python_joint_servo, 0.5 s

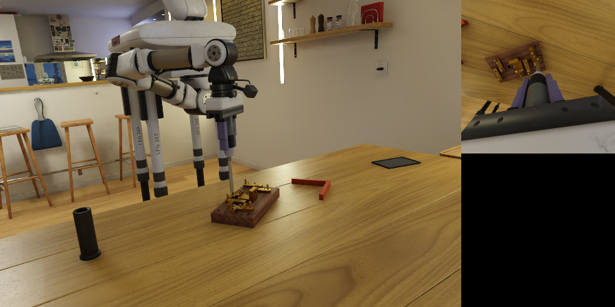R joints 72 111 -85 102 -69 91 1, 703 -149 219, 0 0 -100, 50 -87 0, 31. Torso joints 574. Base. Camera 1426 -564 399, -84 49 -24, 52 85 -7
arm.servo_j([1.252, 1.936, -1.481, 1.781, -1.196, 1.580, 0.022])
arm.gripper.move(0.031)
torso.move(0.574)
base.move(0.000, 0.000, 0.000)

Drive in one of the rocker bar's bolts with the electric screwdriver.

arm.servo_j([1.246, 1.925, -1.497, 1.789, -1.212, 1.564, 0.030])
arm.gripper.move(0.000)
